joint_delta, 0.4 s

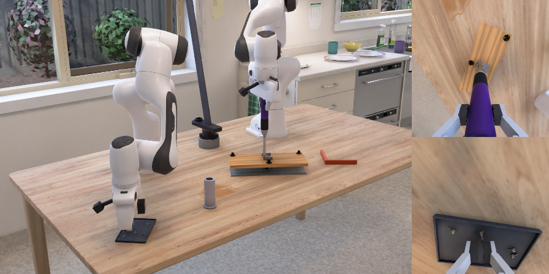R joints -8 36 -25 124 34 27 -116, 501 -682 26, 0 0 -100, -83 56 0, 7. L joints 27 -4 21 131 2 52 -58, 400 -17 279, -1 0 -100, -97 26 0, 30. Camera 1762 -1279 768, -77 55 -31, 59 81 -2

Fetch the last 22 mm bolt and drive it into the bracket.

R485498515505489491448502 L500499500499500501500470
